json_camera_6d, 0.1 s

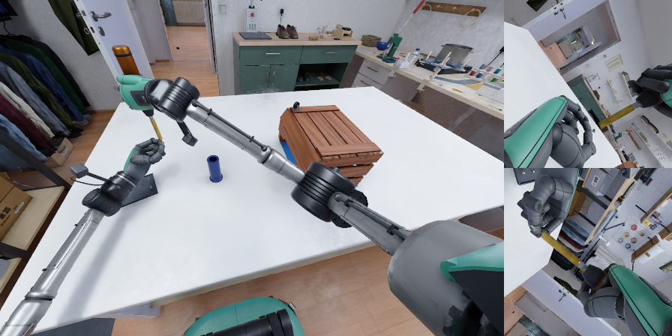R -283 -215 461, -24 -64 73, -96 26 -9, 0, tips 35 64 103, 20 38 68, 6 36 68, -9 32 63, -22 31 61. L -271 -74 529, 87 -45 21, 48 66 -58, 0, tips 17 -39 106, 20 -51 108, 7 -44 64, -10 -42 57, -21 -41 52. Base. Head -14 37. Camera 1243, 4 -67 -74
{"right": {"position": [-0.283, -0.215, 0.461], "rotation": [0.130, 0.724, 0.678, -0.962, 0.259, -0.092], "gripper": 0.000, "thumb": [0.035, 0.064, 0.103], "index": [0.020, 0.038, 0.068], "middle": [0.006, 0.036, 0.068], "ring": [-0.009, 0.032, 0.063], "little": [-0.022, 0.031, 0.061]}, "left": {"position": [-0.271, -0.074, 0.529], "rotation": [-0.122, -0.604, -0.787, 0.480, 0.659, -0.580], "gripper": 0.000, "thumb": [0.017, -0.039, 0.106], "index": [0.020, -0.051, 0.108], "middle": [0.007, -0.044, 0.064], "ring": [-0.010, -0.042, 0.057], "little": [-0.021, -0.041, 0.052]}, "base": [0.000, 0.000, 0.000], "head": [-0.240, 0.652]}

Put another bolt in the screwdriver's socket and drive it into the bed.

{"right": {"position": [-0.283, -0.215, 0.461], "rotation": [0.131, 0.727, 0.674, -0.961, 0.259, -0.093], "gripper": 0.000, "thumb": [0.034, 0.065, 0.102], "index": [0.020, 0.045, 0.056], "middle": [0.005, 0.047, 0.059], "ring": [-0.010, 0.043, 0.053], "little": [-0.022, 0.041, 0.048]}, "left": {"position": [-0.271, -0.074, 0.528], "rotation": [-0.122, -0.604, -0.788, 0.480, 0.659, -0.579], "gripper": 0.000, "thumb": [0.018, -0.042, 0.105], "index": [0.020, -0.047, 0.106], "middle": [0.007, -0.044, 0.064], "ring": [-0.011, -0.042, 0.058], "little": [-0.021, -0.040, 0.053]}, "base": [0.000, 0.000, 0.000], "head": [-0.239, 0.651]}
